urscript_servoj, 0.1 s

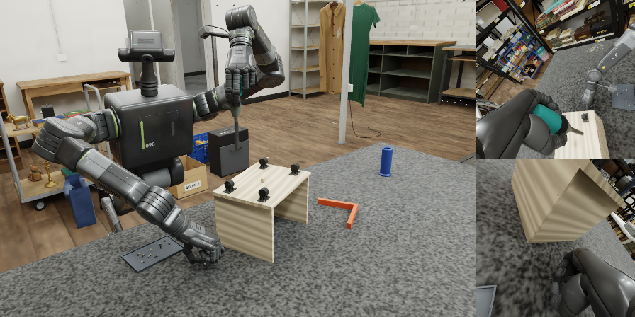R joints 114 28 -131 75 -34 33 128, 615 -121 4, -1 0 -100, 43 91 0, 1, tips 18 35 107, 18 59 108, 6 44 74, -10 40 66, -21 39 60. L joints 129 23 -73 74 98 -87 18, 543 46 402, -1 0 -100, -77 64 0, 29, tips 16 -23 124, 24 -67 125, 6 -67 125, -10 -43 56, -22 -42 51. Torso joints 170. Base. Camera 1336 -492 600, -77 53 -35, 57 82 -4
servoj([1.9971, 0.4949, -2.2825, 1.3018, -0.5902, 0.5749, 2.2288]) # right
rq_move(251) # right
set_thumb([0.018, 0.035, 0.107]) # right
set_index([0.018, 0.059, 0.108]) # right
set_middle([0.006, 0.044, 0.074]) # right
set_ring([-0.010, 0.040, 0.066]) # right
set_little([-0.021, 0.039, 0.060]) # right
servoj([2.2468, 0.4095, -1.2769, 1.2998, 1.7145, -1.5242, 0.3098]) # left
rq_move(178) # left
set_thumb([0.016, -0.023, 0.124]) # left
set_index([0.024, -0.067, 0.125]) # left
set_middle([0.006, -0.067, 0.125]) # left
set_ring([-0.010, -0.043, 0.056]) # left
set_little([-0.022, -0.042, 0.051]) # left
set_torso([0.170])
set_base([0.000, 0.000, 0.0000])

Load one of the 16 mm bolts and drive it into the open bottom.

servoj([1.9892, 0.4905, -2.2925, 1.3101, -0.5981, 0.5482, 2.2355]) # right
rq_move(252) # right
set_thumb([0.017, 0.036, 0.106]) # right
set_index([0.019, 0.059, 0.108]) # right
servoj([2.2483, 0.4081, -1.2766, 1.2966, 1.7151, -1.5257, 0.3087]) # left
rq_move(217) # left
set_thumb([0.019, -0.051, 0.116]) # left
set_index([0.021, -0.052, 0.120]) # left
set_middle([0.006, -0.055, 0.121]) # left
set_ring([-0.010, -0.042, 0.056]) # left
set_little([-0.021, -0.041, 0.051]) # left
set_base([0.000, 0.000, -0.0004])
